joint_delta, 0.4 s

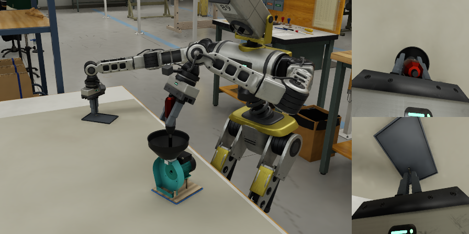R joints 37 70 -31 50 73 -86 47, 370 -651 30, -1 0 -100, 97 25 -1, 8. L joints 91 30 -68 88 70 -90 40, 572 110 277, 46 -12 -88, -26 -97 0, 30. Torso joints 350. Base. Camera 1278 920 724, -62 -68 -38, -74 67 1

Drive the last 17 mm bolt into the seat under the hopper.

R489490500489499517497501 L496502499504498503501470 B500500500
